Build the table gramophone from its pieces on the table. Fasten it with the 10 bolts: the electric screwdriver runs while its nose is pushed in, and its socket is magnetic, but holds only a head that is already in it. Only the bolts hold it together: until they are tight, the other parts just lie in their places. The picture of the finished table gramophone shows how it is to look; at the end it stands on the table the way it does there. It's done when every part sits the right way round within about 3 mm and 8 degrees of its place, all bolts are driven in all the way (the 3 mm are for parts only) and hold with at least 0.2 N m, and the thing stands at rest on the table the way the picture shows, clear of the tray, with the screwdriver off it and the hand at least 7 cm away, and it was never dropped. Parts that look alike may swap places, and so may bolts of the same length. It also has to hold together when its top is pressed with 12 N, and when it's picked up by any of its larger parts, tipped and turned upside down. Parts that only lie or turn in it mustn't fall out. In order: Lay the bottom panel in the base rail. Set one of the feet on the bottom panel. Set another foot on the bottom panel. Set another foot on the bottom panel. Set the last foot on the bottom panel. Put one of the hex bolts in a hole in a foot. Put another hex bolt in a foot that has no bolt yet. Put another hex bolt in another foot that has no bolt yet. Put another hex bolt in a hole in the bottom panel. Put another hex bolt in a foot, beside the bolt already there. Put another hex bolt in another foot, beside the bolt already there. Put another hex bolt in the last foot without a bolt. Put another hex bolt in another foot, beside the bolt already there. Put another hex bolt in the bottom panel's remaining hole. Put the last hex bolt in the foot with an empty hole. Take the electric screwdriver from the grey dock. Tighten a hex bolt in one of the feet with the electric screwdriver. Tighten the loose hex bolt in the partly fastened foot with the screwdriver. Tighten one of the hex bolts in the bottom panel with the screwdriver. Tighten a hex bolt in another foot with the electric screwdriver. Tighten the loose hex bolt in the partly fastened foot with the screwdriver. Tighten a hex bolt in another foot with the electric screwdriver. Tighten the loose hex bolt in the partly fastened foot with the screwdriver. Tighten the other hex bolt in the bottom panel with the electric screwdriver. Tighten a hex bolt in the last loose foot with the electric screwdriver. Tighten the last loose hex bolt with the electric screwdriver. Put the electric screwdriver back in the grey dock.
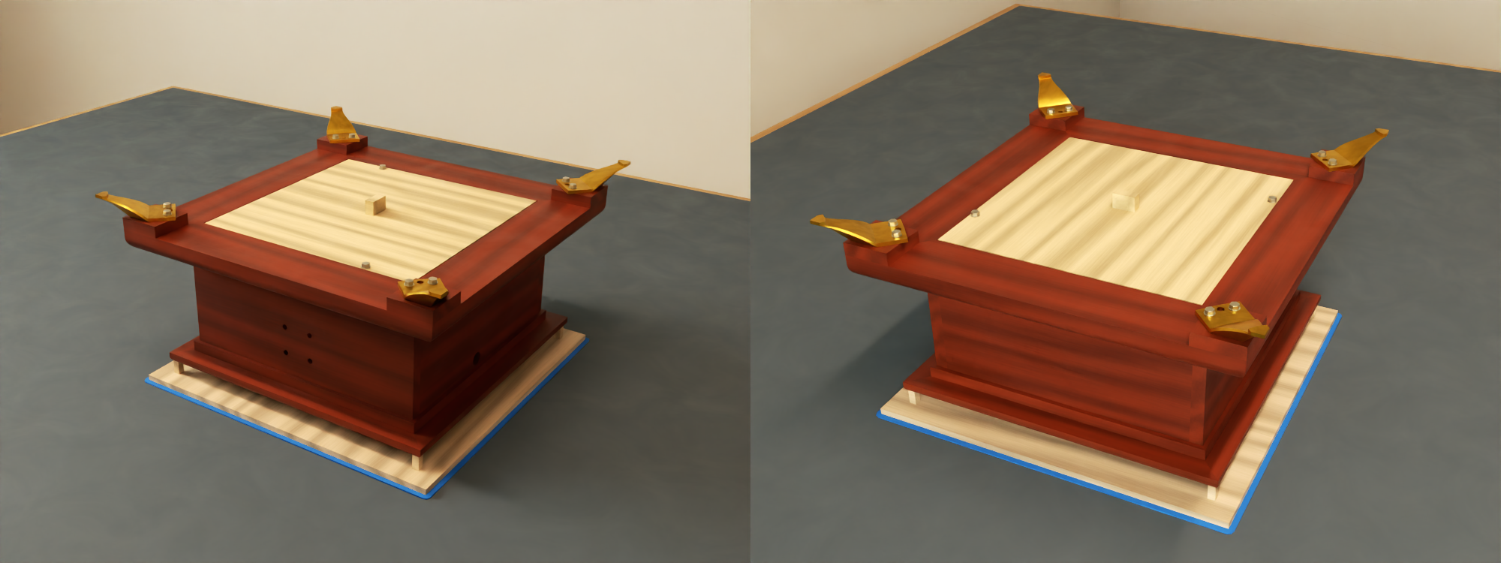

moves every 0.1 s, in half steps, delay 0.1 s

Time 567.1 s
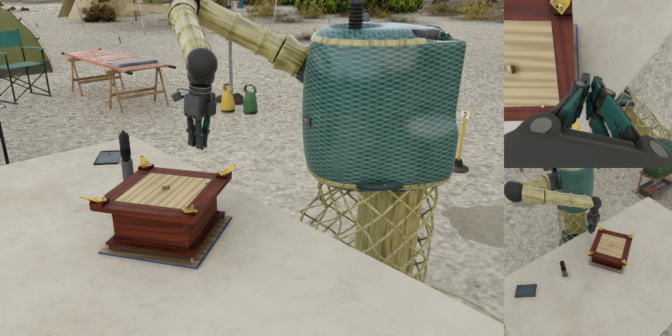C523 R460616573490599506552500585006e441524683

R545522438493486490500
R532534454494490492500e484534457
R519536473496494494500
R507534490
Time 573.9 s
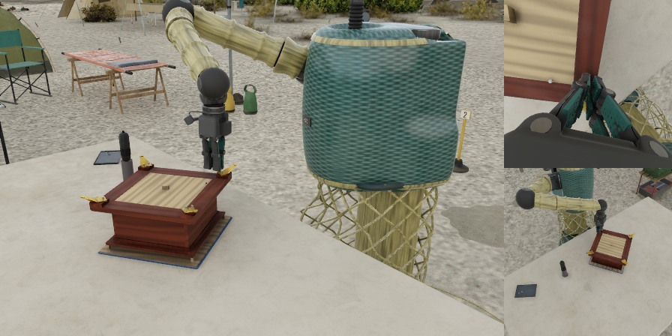C523 R471628560496600499542503591006e436532668

R494506502489500477500
R494508504487500475500e481558551
R496508502487500473500
R496508502489500475500
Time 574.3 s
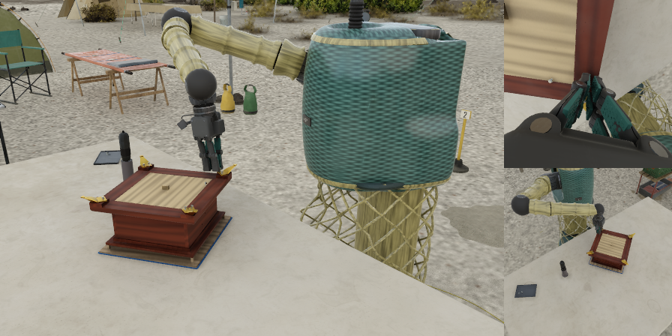C523 R470629560513599490543503590006e433541677

R496506500491500482500
hold
R500502500
hold
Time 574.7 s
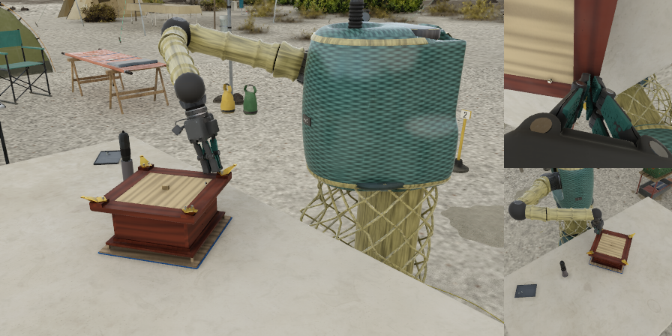C523 R469630560523596485543503590006e431550684

hold
hold
hold
hold
